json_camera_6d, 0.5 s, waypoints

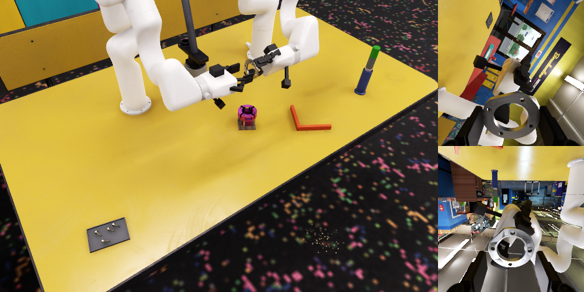R 73 -240 1141, 82 -38 43, -57 -59 57, 64. L 121 -263 1166, -82 39 -42, 32 -31 -90, 71. Camera 1674, 1 -69 -73
{"right": {"position": [0.073, -0.240, 1.141], "rotation": [-0.034, 0.711, 0.703, -0.571, -0.591, 0.570], "gripper": 0.064}, "left": {"position": [0.121, -0.263, 1.166], "rotation": [0.477, 0.869, -0.129, 0.316, -0.307, -0.898], "gripper": 0.071}}

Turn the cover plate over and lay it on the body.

{"right": {"position": [-0.007, -0.159, 1.104], "rotation": [-0.005, 0.952, 0.306, -0.570, -0.254, 0.781], "gripper": 0.011}, "left": {"position": [0.116, -0.233, 1.193], "rotation": [0.616, 0.668, -0.418, -0.259, -0.329, -0.908], "gripper": 0.062}}
